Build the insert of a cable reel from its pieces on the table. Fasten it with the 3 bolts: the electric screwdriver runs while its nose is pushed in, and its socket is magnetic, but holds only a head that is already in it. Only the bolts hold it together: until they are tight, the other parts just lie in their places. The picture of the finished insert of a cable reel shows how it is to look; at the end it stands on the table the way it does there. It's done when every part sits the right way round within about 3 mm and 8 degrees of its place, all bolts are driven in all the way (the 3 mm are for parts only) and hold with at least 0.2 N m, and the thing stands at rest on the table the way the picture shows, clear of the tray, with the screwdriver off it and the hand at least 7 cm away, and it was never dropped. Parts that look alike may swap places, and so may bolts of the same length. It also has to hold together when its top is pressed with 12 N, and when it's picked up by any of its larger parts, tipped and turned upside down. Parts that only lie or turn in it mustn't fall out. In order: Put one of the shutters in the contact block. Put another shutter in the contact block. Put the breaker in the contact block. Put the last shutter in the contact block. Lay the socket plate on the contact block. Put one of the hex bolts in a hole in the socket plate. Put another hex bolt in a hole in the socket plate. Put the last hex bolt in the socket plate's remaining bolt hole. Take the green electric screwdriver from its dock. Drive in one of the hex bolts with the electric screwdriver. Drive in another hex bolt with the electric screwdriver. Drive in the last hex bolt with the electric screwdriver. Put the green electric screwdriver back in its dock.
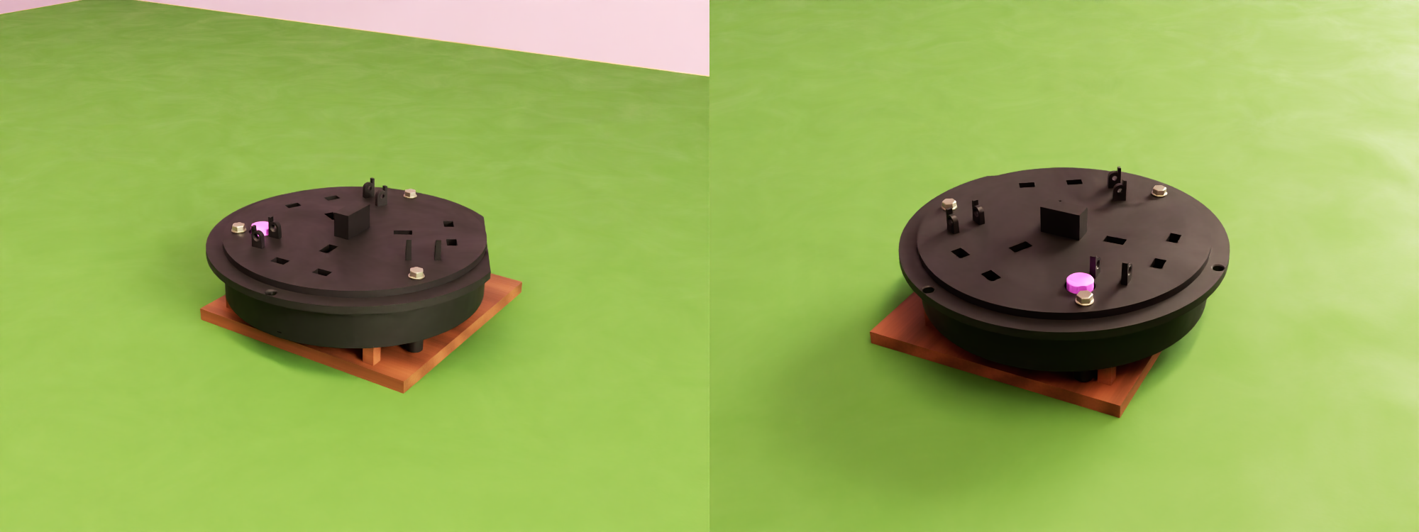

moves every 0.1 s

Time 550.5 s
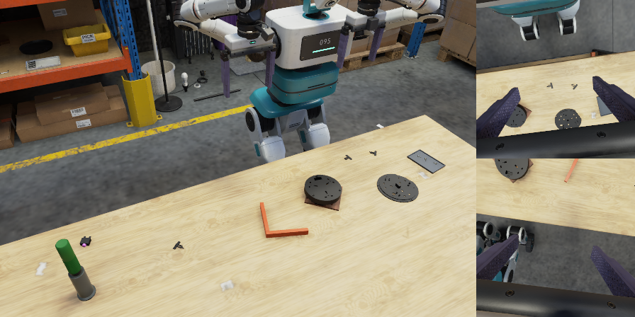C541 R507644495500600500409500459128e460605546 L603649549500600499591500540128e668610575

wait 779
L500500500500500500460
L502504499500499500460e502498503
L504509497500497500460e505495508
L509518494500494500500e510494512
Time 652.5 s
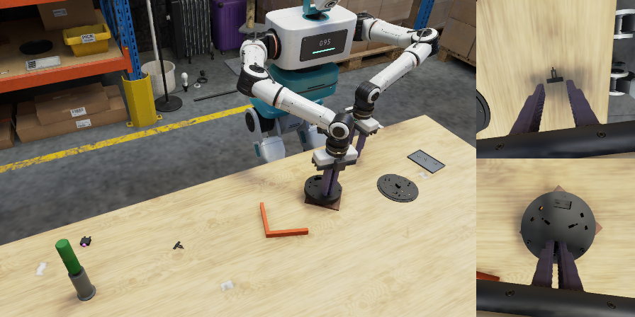C541 R574724464499600498597501525008e511641503 L609729520501600500452500588039e666637563

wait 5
R500500501500500501500
hold
R500501501
hold
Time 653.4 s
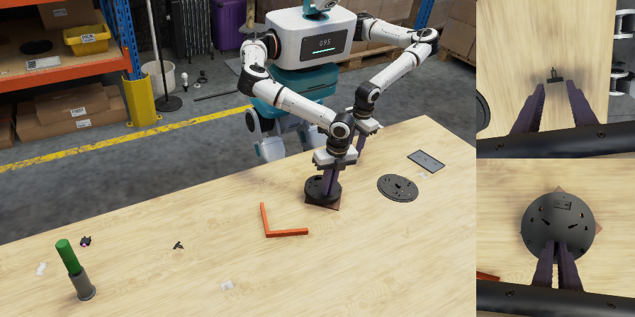C541 R574724464499600498597502525008e511641503 L609729520501600500452500588039e666637563

hold
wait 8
R500501500501500500500
R499501500501500499500
hold
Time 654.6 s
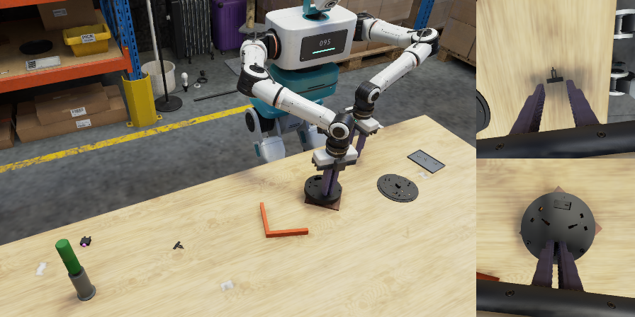C541 R574724464500600499597501525008e511641503 L609729520501600500452500588039e666637563

R499501500501500499500
R500501500
hold
hold
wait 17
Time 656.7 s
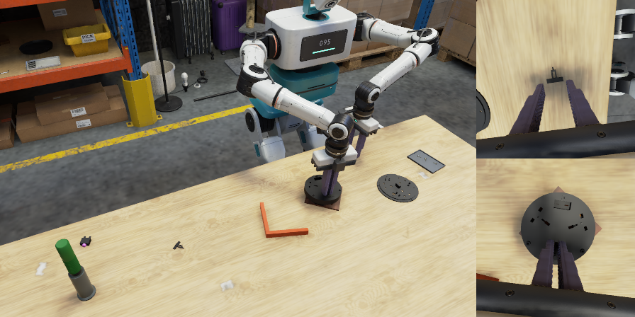C541 R574724464500600500597500525008e511641503 L609729520501600500452500588039e666637563

hold
hold
hold
hold
hold
hold
hold
R500501499
hold
R500502499
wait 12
R501501499
hold
R500501500
hold
R500502500
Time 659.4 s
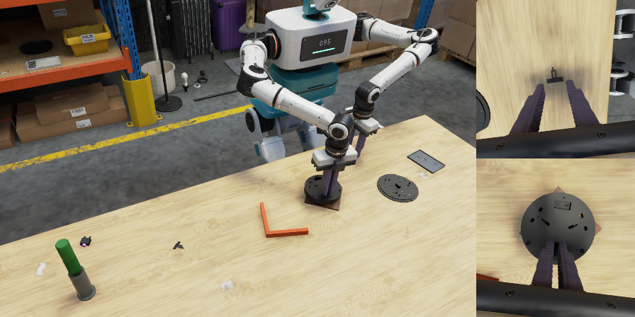C541 R574724464500600500597500525008e511641503 L609729520501600500452500588039e666637563

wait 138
R500502500500500500507
hold
hold
hold
hold
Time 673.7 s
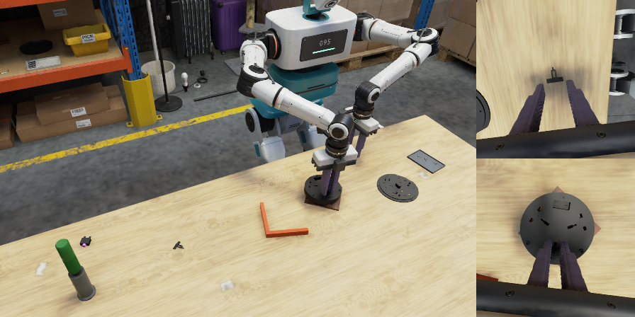C541 R574724465500600500597500525015e511641503 L609729520501600500452500588039e666637563

hold
R499501500 L499501500
R499498500 L499504499
R499494500 L498508499500499500500
R500487499 L498509499
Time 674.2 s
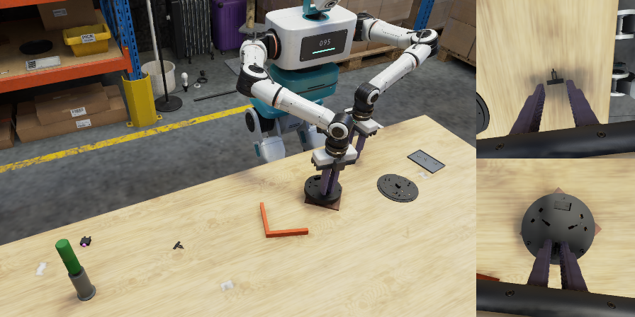C541 R573723465500600500597500525015e510641503 L609731520501600500451500587039e665638563

R501483499 L499509500
R501485500 L500505500
R501489500
R500494500
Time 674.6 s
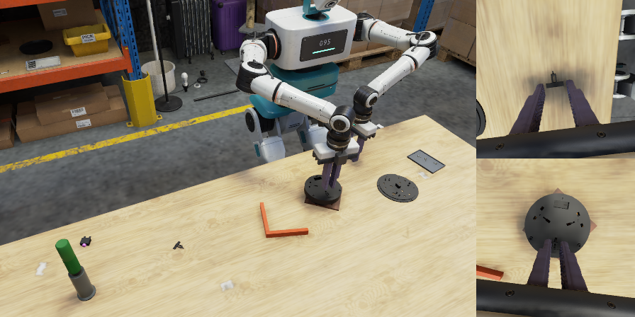C541 R574717465500600500597500525015e510638503 L609733520501600500451500587039e665639562

R500498500
hold
L500500500500500500487
hold
hold
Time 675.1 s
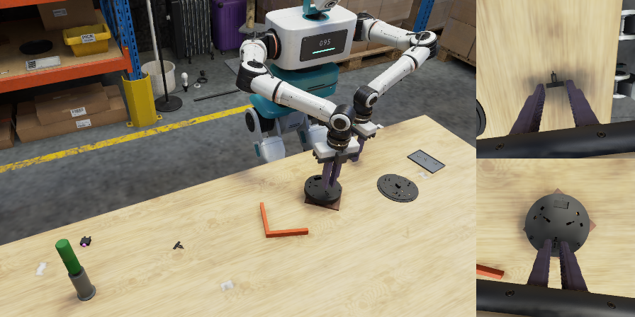C541 R574716465500600500597500525015e510638503 L609733520501600500451500587030e665639562

hold
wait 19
R500499501500499500505
R503495504501499497500 L500497500
R506490508503499493500 L500493500500501501500
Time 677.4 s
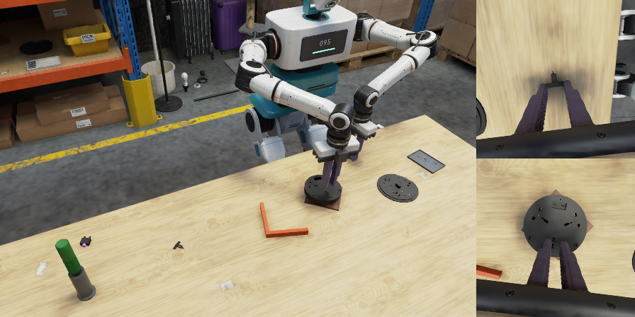C541 R575715466503600501596496526015e509638503 L609732520500600500451500587029e665639562

R508482514505499487500 L500484499498505504500
R512474521508498482505 L501476498496509508500
R517466528511497476497 L500467495492516513500e531490523
R521461532512497472500 L500461493488522517500
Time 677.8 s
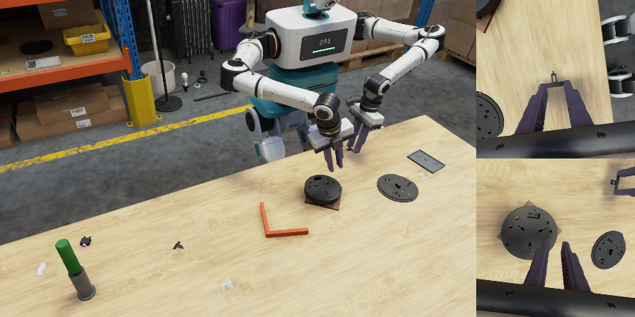C541 R581702476533593514590465527020e497638506 L609720518485598492469503595029e674635568

R522457532512497471500 L501456492483526520500
R521454532512497471500 L502455492480528521500
R521454531512497471500 L502453492476527520500
R520456530511497472500 L502453493474526519500
